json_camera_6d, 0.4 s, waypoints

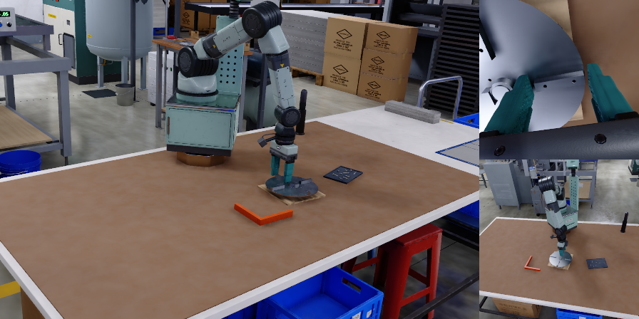R 146 56 1902, -7 93 35, -56 -33 76, 61. Camera 739, 7 -94 -35
{"arm": {"position": [0.146, 0.056, 1.902], "rotation": [-0.824, 0.146, -0.547, -0.562, -0.327, 0.760], "gripper": 0.061}}

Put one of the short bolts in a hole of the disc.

{"arm": {"position": [0.146, 0.053, 1.901], "rotation": [-0.826, 0.142, -0.546, -0.560, -0.319, 0.764], "gripper": 0.067}}
